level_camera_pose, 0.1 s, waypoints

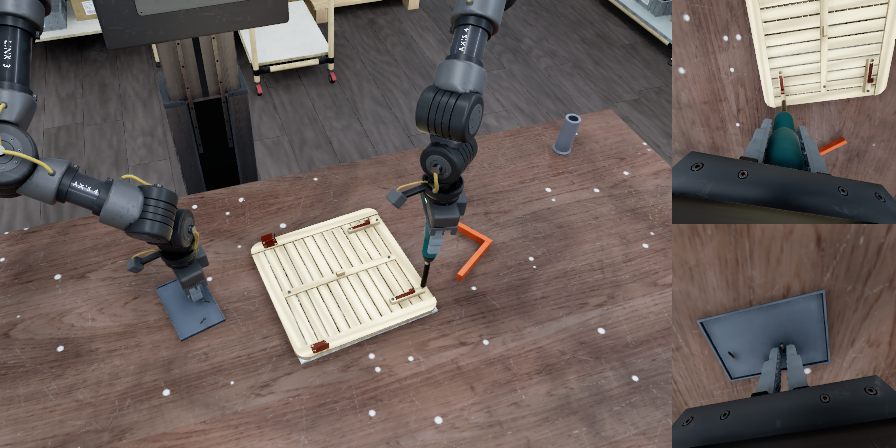R -286 992 706, 4 100 3, -52 0 85, 10. L 187 824 710, 0 100 0, -6 0 100, 34. Base. Camera 1007, 1 74 67, 100 -1 0
R428748427504600503448500585010 L547706427500600500494500600034 B500500500

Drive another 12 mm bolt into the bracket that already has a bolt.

R428748427504600503448500585007 L547706427500600500494500600000
